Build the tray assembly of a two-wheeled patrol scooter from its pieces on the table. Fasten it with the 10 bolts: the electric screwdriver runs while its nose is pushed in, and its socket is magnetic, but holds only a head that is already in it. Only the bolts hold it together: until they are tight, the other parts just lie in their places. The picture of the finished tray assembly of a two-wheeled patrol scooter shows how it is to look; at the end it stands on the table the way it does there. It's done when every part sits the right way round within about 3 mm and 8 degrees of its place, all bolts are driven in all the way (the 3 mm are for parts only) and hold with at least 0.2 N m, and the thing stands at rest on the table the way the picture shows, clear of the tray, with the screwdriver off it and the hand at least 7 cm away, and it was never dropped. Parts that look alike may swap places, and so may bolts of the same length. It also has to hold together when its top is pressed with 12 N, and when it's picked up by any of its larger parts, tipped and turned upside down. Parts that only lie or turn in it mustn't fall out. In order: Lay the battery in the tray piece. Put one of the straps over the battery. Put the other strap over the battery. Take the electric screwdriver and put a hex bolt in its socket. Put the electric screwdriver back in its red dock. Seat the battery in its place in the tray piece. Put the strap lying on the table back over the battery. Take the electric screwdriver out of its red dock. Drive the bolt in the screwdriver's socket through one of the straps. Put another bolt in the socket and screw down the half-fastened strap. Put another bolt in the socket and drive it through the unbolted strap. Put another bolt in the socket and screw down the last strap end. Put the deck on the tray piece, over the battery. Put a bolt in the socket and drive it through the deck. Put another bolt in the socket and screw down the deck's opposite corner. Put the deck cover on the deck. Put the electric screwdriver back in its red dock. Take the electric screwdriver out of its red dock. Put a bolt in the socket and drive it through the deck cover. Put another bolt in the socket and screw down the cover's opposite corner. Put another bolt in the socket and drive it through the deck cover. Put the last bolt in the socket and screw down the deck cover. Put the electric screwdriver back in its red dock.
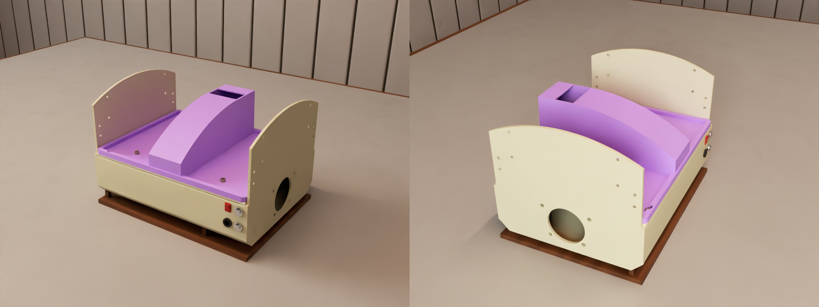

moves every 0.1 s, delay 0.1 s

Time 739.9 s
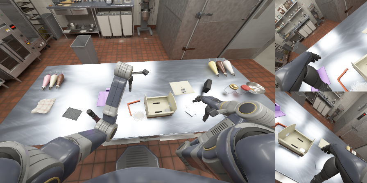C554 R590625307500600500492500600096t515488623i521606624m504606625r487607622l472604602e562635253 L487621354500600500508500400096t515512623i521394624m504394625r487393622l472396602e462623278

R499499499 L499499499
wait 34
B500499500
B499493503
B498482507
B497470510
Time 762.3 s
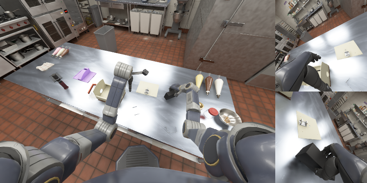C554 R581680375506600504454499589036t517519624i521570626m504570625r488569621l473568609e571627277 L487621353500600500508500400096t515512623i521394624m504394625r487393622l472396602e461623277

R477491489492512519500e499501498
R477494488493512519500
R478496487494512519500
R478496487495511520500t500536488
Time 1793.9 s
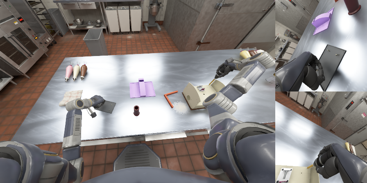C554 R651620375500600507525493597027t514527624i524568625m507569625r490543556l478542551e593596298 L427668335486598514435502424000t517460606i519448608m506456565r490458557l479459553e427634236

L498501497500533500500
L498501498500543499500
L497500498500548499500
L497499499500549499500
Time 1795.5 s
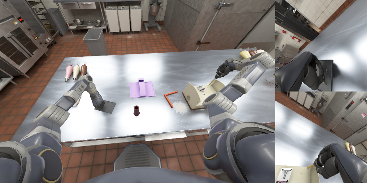C554 R651620375500600507525494597027t514527624i523568625m507569625r490543556l478542551e593597298 L427671334519598505462502593000t518460606i519448608m506456565r490458557l479459552e407602285

hold
hold
hold
hold
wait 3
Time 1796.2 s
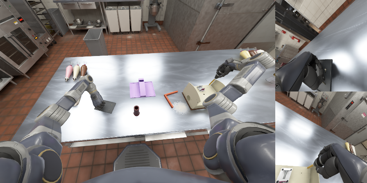C554 R651620375500600507525493597027t514527624i523568625m507569625r490543556l478542551e593597298 L427672334518598505462502593000t518460606i519448607m506456565r490458557l479459552e407602285

Lt500498499i500502498
Lt500499500i500501500
Lt500501500i500499500
Lt500503500i500497500
Lt500503500
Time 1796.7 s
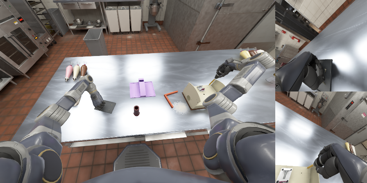C554 R651620375500600507525493597027t514527624i523568625m507569625r490543556l478542551e593597298 L427672334518598506462502593000t518461606i519447607m506456565r490458557l479459552e407602285

hold
Lt500506501i499494501m500500501r500500501l500500501
Lt500506501i499493501m500501505r500500503l500500503
Lt500506501i498493501m500501507r500501504l500501503
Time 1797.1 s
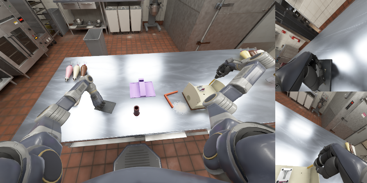C554 R651620375500600507525493597027t514527624i523568625m507569625r490543556l478542551e593597298 L427672334518598506462502593000t518465606i519443607m506456565r490458558l479459553e407602285

Lt500504501m500500506r500500504l500500503
Lt500502501m500500505r500501506l500502505
Lt500499500i500501500m500500502r500501504l500501503
Lt501496499i501504499m500500498r500501500l501501500
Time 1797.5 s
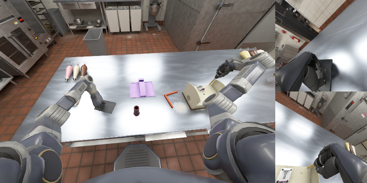C554 R651620375500600507525493597027t514527624i523568625m507569625r490543556l478542551e593597298 L427672334518598506462502593006t517468606i518438607m506457573r490459565l478461558e407602285

Lm500500497r500500497l501500497
Lt500497499m500500497
Lt500498499i500502500m500500497r500500497l500500498
Lm500500497r500500497l500500498
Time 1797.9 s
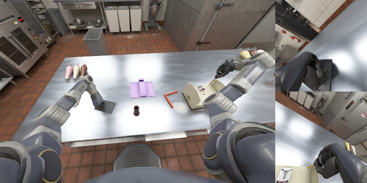C554 R651620375500600507525494597027t514527624i523568625m507569625r490543556l478542551e593597298 L427672334518598506462502593000t518464605i519442606m507457569r490459562l479461556e407602285

Lt499502501i499497501m500500505r500500502l500500502
Li499496502
hold
Lt500501501r500500502l500500502
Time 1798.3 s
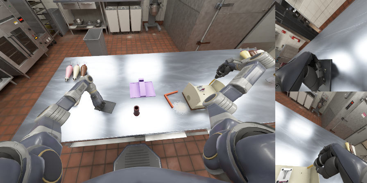C554 R651620375500600507525493597027t514527624i523568625m507569625r490543556l478542551e593597298 L427672334518598506462502593002t517466606i518440607m507457574r490460565l479461558e407602285

Li499498502r500500502l500500502
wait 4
Lt500501500
hold
hold
hold
L500496498i499498502
L500491498500498500500
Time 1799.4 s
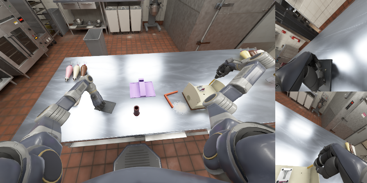C554 R651620375500600507525494597027t514527624i523568625m507569625r490543556l478542551e593596298 L427671334518598505462502593004t517467606i518439609m507457574r490460566l479461560e407602285

L499489498500488501500i500500499e491499493
L498489498499476502500i500501499
L497492498498468503500t500499500i500502499
L497495498498465503500
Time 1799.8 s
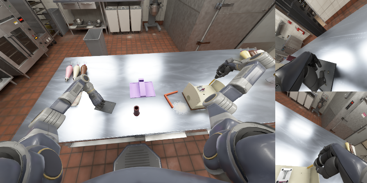C554 R651620375500600507525493597027t514527624i523568625m507569625r490543556l478542551e593597298 L427667334513599509435502576004t517467606i518439609m507457574r490460566l479461560e402605278

L497497498497465502500
L498498498497465502500e494514474
L498498498496464502500
L498498498496464501500
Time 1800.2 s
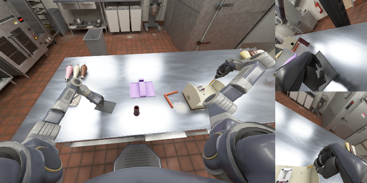C554 R651620375500600507525494597027t514527624i523568625m507569625r490543556l478542551e593596298 L425666334504600508405502530003t517466606i518440608m507457574r490460566l479461560e400611266

L497498498496465500500
L497499498496465500500e505515473
Rm499485494 L498499499496465499500
L498498499496465499500
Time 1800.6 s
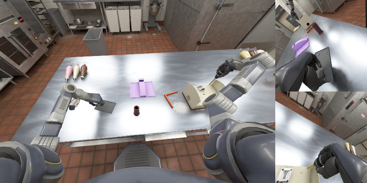C554 R651620375500600507525493597027t514527624i523568625m506569625r490543556l478542551e593596298 L425665333502600502403502476003t517466606i518440608m507457574r490460566l479461560e402619253

L497498499497465499500
L497499498497465498500
L497500497497464497500e521516477
L497500498497464497500
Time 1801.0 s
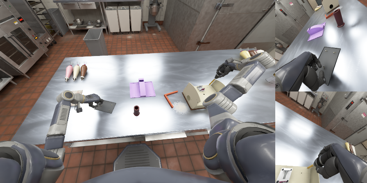C554 R651620375500600507525493597027t514527624i523568625m506569625r490543556l478542551e593596298 L423665333504600499430502428003t517466606i518440608m507457574r490460566l479461560e411627242

L497499498498465496500
L497498498498465496500
L497498497498465496500
L497499497499465496500
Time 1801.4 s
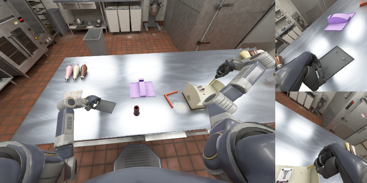C554 R651620375500600507525493597027t514527624i523568625m506569625r490543556l478542551e593596298 L423664332512599500478502402003t517466606i518440608m507457574r490460566l479461560e427633235

L496499497500465496500
L496499497500466496500
L497500497500472497500
L499500498500479498500
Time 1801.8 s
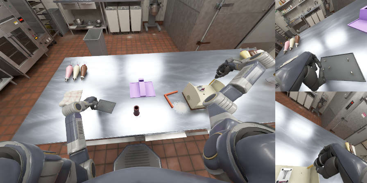C554 R651620375500600507525493597027t514527624i523568625m506569625r490543556l478542551e593596298 L421664332517598507528502404003t517466606i518440608m507457574r490460566l479461560e445636233

L499500498500489499500
L499500498500497500500
hold
hold
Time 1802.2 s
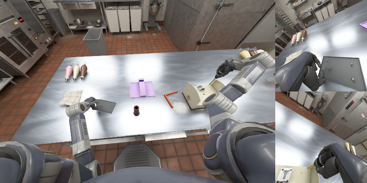C554 R651620375500600507525493597027t514527624i523568625m506569625r490543556l478542551e593596298 L421664332516598509538502407003t517466606i518440608m507457574r490460566l479461560e448636233

hold
L499500499
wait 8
Rt503530489
hold
hold
hold
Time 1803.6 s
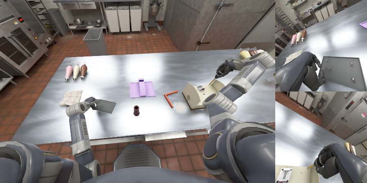C554 R651620375500600507525493597027t514527624i523568625m506569625r490543556l478542551e593596298 L421664332516598508538502407003t517466606i518440608m507457574r490460566l479461560e448636233

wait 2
L500500499
L503504501500498500500
L506508503501497500500
L509511504501496500500
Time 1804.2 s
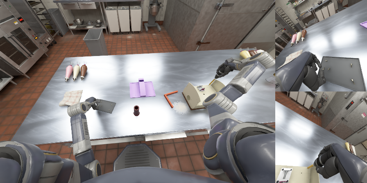C554 R651620375500600507525493597027t514527624i523568625m506569625r490543556l478542551e593596298 L423666333516598509540502408003t517466606i518440608m507457574r490460566l479461560e449636233

L510513504500496500500
L506512502
L503511500500499500500
L501508499
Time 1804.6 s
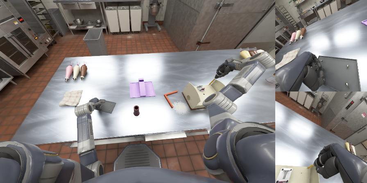C554 R651620375500600507525493597027t514527624i523568625m506569625r490543556l478542551e593596298 L426671334516598510544502410003t517466606i518440608m507457574r490460566l479461560e452636232

L500506499
hold
hold
L499503499
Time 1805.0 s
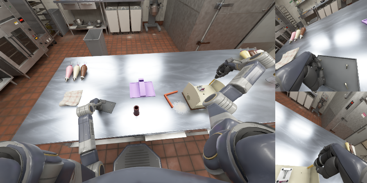C554 R651620375500600507525493597027t514527624i523568625m506569625r490543556l478542551e592596299 L426672335516598510544502410002t517466606i518440608m507457574r490460566l479461560e452636232

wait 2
Li500499499
Lt500499501i500503500
Lt500497501i500505500
Lt500497501
Lt500497501i500505500
Li501505500
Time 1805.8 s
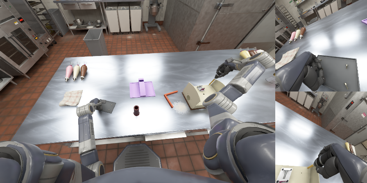C554 R651620376500600507525493597027t514527624i523568625m506569625r490543556l478542551e592596299 L426672335516598510544502410000t517463606i519444608m507457574r490460566l479461560e452636232

Lt500498501
hold
Lt500500501i499500500
Lt500500499i500502499m500500499
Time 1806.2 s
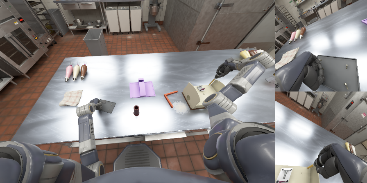C554 R651620376500600507525493597027t514527624i523568625m506569625r490543556l478542551e592596299 L426672335516598510544502410000t518462606i519448608m507457574r490460566l479461560e452636232

Lt500498499i500504498m500500497r500500497l500500497
hold
Lm500500497r500500497l501500497
Lm500500497r500500497l501499498
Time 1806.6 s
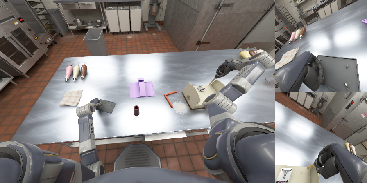C554 R651620375500600507525493597027t514527624i523568625m506569625r490543556l478542551e592596299 L426672335516598510544502410000t518462605i519449607m507457572r490460563l479461557e452636232

Lm500500497l501499498
Lm500500497r500500497l500500498
Lm500500497r500500497l500500498
Lm500500497r500499498
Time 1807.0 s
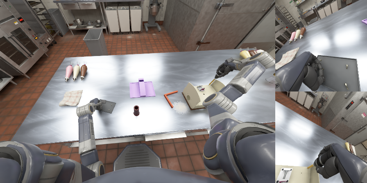C554 R651620375500600507525493597027t514527624i523568625m506569625r490543556l478542551e592596299 L426672335516598510544502410000t518462605i519449607m507457567r490460559l479460554e452636232

Lr500499498l500499499
Lm500499498l500499499
Lr499499499
Li501503498
L499501498
L499497498
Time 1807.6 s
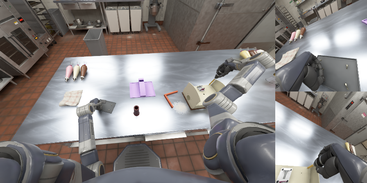C554 R651620375500600507525493597027t514527624i523568625m506569625r490543556l478542551e592596299 L426672335516598510544502410000t518462605i519449607m507456564r490458558l479459552e452636232

L500492498
L499490499
L499492498
hold
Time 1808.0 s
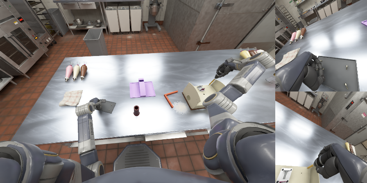C554 R651620375500600507525494597027t514527624i523568625m506569625r490543556l478542551e593596298 L426669334516598510544502410000t518462606i520449607m507456564r490458558l479459552e451636232

hold
L499500499
hold
hold
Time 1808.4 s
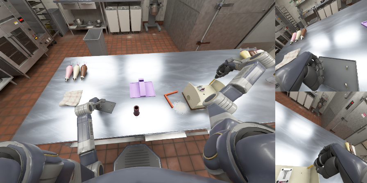C554 R651620375500600507525493597027t514527624i523568625m506569625r490543556l478542551e593596298 L426669334516598510544502410000t518462606i520449607m507456564r490458558l479459552e451636232

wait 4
Rt503530488
hold
hold
hold
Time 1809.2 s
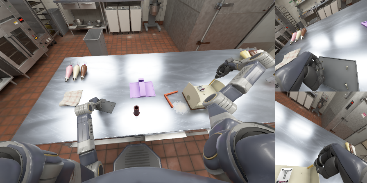C554 R651620375500600507525493597027t514527624i523568625m506569625r490543556l478542551e593596298 L426669334516598510544502410000t518462606i520449607m507456564r490458558l479459552e451636232

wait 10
Lt501497499
hold
hold
hold
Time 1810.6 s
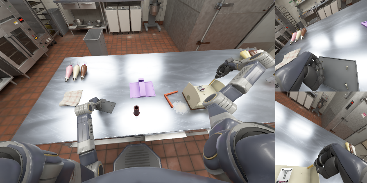C554 R651620375500600507525493597027t514527624i523568625m506569625r490543556l478542551e593596298 L426669334516598510544502410000t518462606i520449607m507456564r490458558l479459552e451636232

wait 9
R496496498 L501497500501500497500
R487490497 L506490504504501490500
R477484497 L511482508508502482500
R467477498 L515475511511503475500
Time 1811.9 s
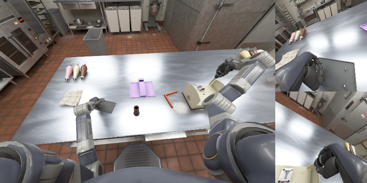C554 R647617375500600507525493597027t513527624i523568625m506569625r490543556l478542551e589599299 L429665336526596514543501410000t518462606i520449607m507456564r490458558l479459552e448636233

R462473498t504530488 L520471514513504469500i500503499
R460473496 L525471518514504467500e477499502
R460475495 L528474520513504468500
R459477494 L530479519511504470500t500497498
